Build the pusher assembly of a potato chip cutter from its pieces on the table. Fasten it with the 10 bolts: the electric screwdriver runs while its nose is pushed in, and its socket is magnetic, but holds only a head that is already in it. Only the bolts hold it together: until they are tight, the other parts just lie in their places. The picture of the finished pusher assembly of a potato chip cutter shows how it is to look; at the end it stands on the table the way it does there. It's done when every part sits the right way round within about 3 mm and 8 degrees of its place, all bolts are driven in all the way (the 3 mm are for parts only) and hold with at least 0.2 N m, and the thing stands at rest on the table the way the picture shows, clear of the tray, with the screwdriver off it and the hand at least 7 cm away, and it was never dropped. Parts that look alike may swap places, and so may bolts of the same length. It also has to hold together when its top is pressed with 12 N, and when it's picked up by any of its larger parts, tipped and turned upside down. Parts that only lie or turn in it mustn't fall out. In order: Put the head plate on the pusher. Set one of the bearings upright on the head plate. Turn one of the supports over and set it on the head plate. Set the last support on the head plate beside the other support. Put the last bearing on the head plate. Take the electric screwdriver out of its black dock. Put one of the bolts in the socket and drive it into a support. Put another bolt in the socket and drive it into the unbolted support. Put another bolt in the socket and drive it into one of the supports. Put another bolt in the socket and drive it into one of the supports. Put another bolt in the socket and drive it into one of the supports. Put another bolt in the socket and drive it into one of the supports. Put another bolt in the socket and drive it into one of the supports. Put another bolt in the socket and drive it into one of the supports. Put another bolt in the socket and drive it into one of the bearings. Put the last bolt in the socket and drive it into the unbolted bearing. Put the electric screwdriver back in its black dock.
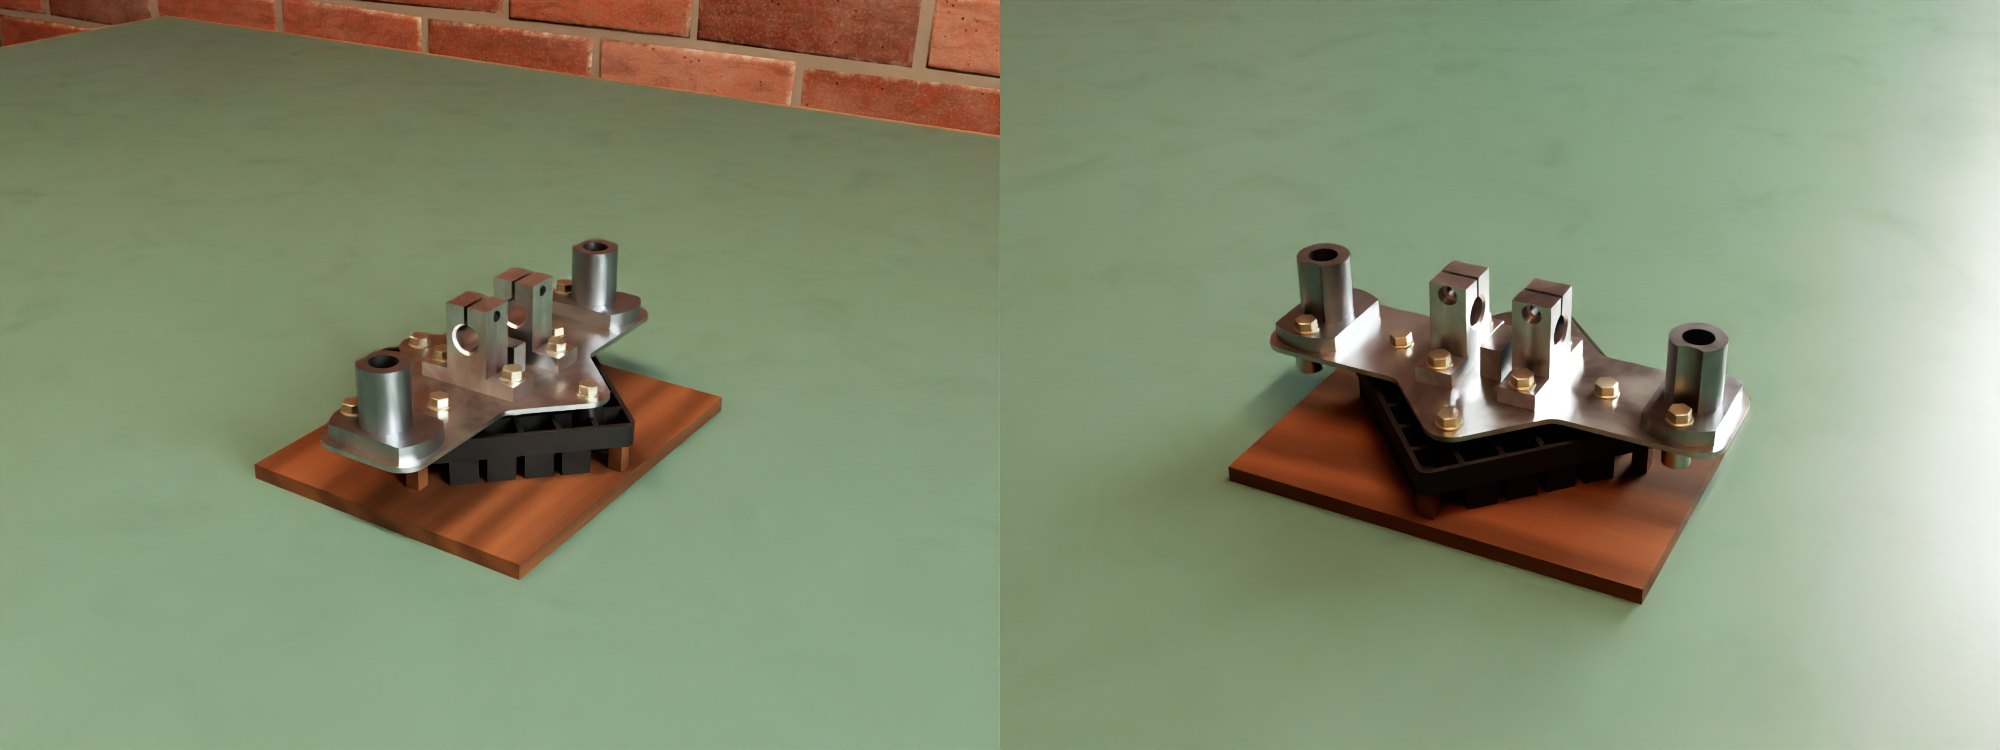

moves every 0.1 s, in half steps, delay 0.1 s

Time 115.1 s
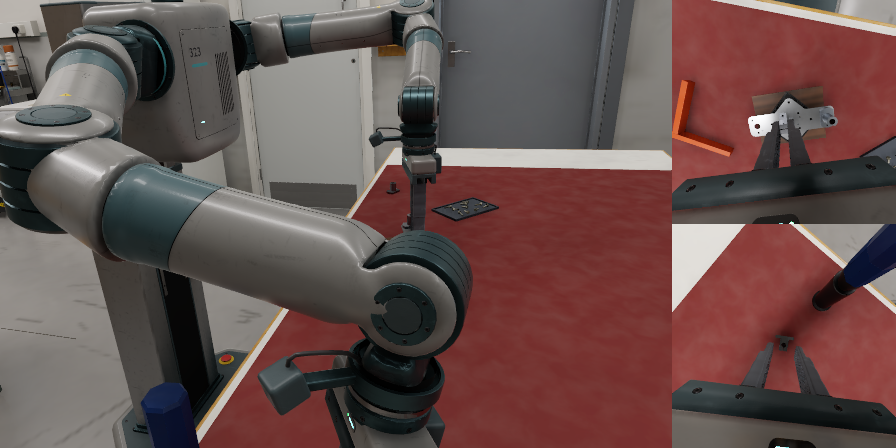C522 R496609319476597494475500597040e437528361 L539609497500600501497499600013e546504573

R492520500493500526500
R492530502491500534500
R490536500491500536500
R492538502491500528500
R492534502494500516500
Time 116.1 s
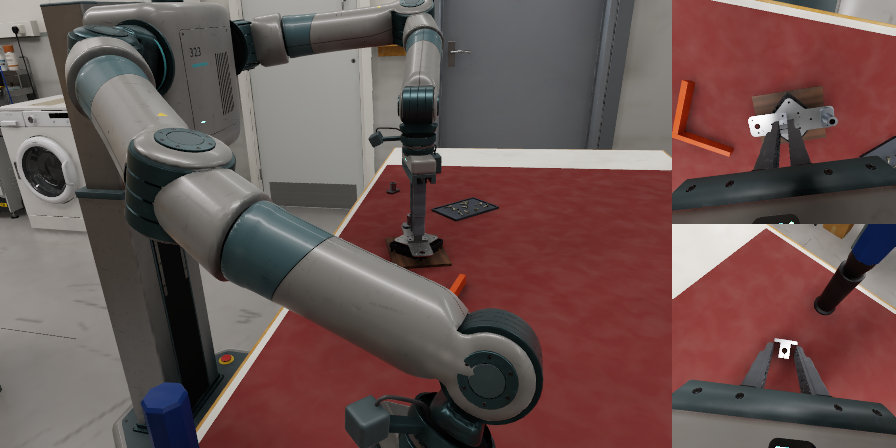C522 R494621318452587488475500597040e458537372 L539609497500600501497499600013e546504573

R498496504500500500460
hold
hold
hold
hold
hold
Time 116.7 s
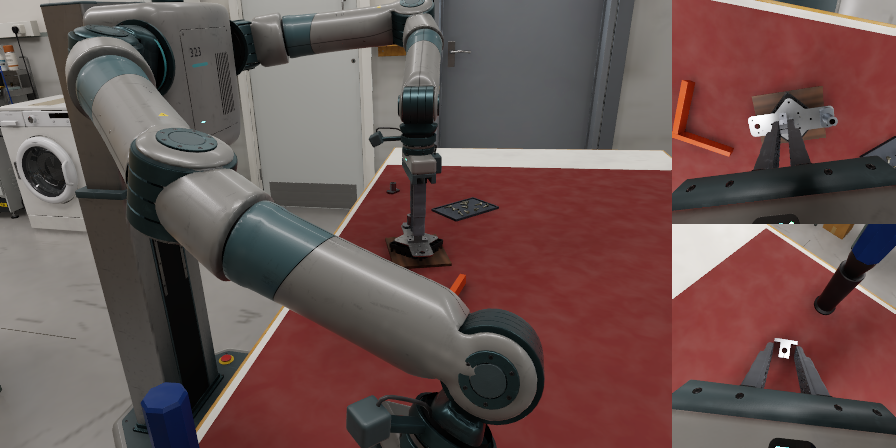C522 R494621318452587488475500597018e458537372 L539609497500600501497499600013e546504573

hold
hold
hold
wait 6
L498498502500500500515
L498498502500500500507
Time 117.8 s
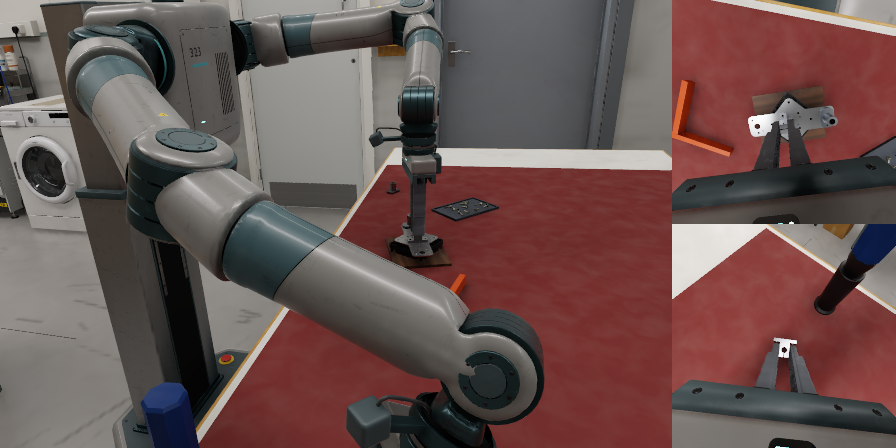C522 R494621318452587488474500597018e458537372 L539609497500600501497499600028e546504573

hold
hold
hold
hold
hold
hold
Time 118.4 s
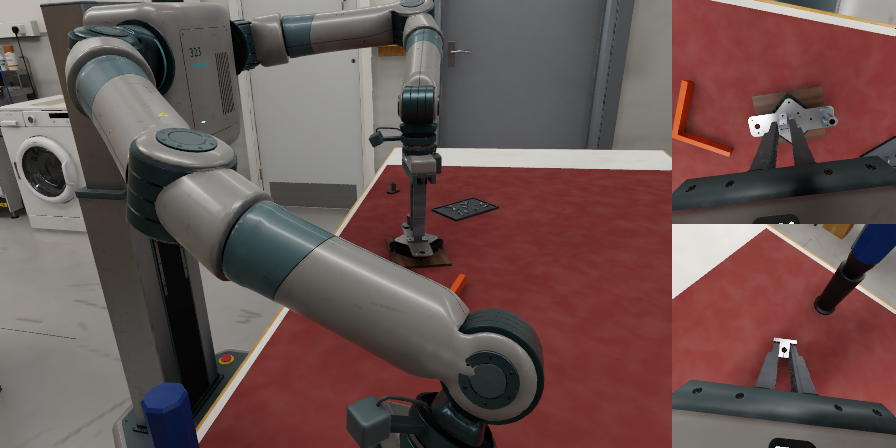C522 R494621318452587488475500597018e458537372 L539609497500600501497499600020e546504573

R498496504
R498492504 L498496502
R500484506 L498490502
R502470510502500498500 L500478502
R511458522506498494500 L500468504
R523446539514496490500 L498460508e496474508
R534446561524492483500 L497460520500498500500
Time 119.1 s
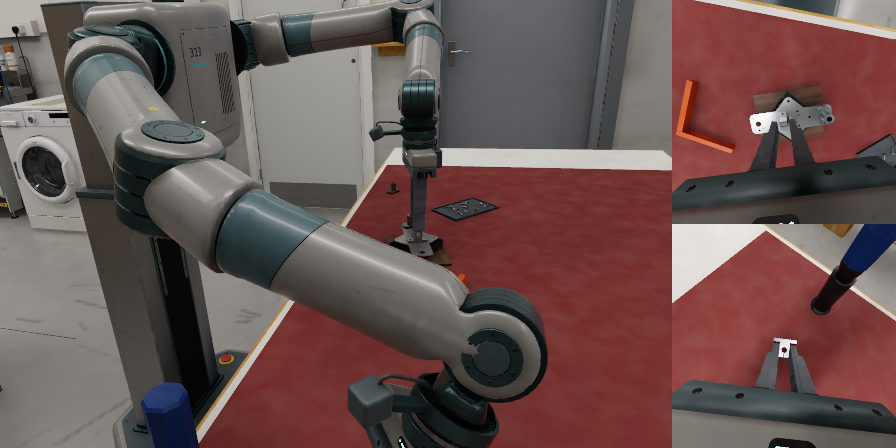C522 R497614322455589490473497596018e455533369 L539604497500600501497499600020e545501574

R538456581531488477500 L499468542500494500500
R533468597537486471500e449480475 L502478568500488500539
R519482608539484467500 L503490594500482500500
R505490614541484465500 L501498610500480500500
R497496618541482463500 L499504620500478502500
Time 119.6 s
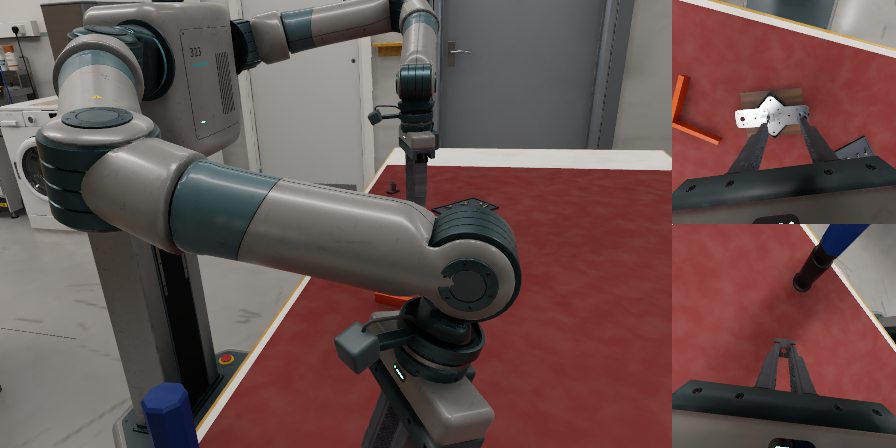C522 R503608342475596510459480589018e440529362 L539600513500600500487500599059e544497590

R493496620543482461500 L501502622500478500500
R493496620541482459500 L501500622500478500500e471498615
R493494618541482457500e412506484 L501500622500478500500
R495494618539482457500 L501498620500478500500
R495492618537482455500 L501498622502478500500
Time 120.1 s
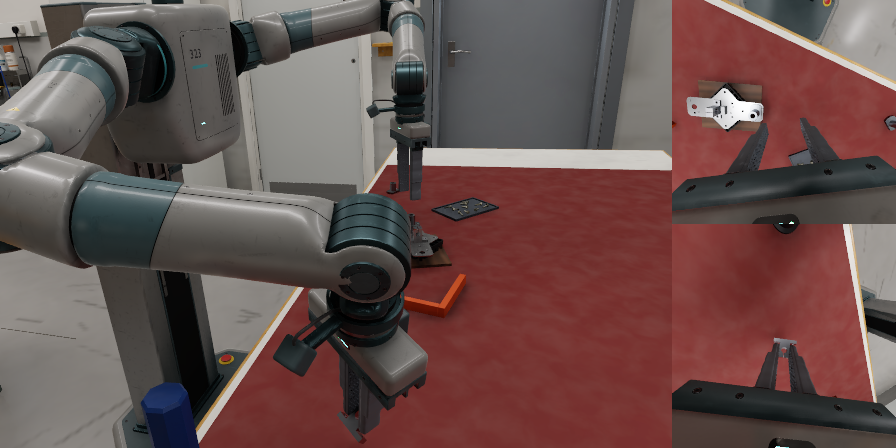C522 R502608368501593537439471574018e418530357 L540600540500600499470501596059e537496617

R493494618535484453500 L501500624502478500500
R493492616535484453500 L501500622502478500500e437530620
R493492616533486451500e436500498 L501498622500478500500
R495498614531486451500 L501500622502478502500
R497504612529488449500 L503498622502478500500
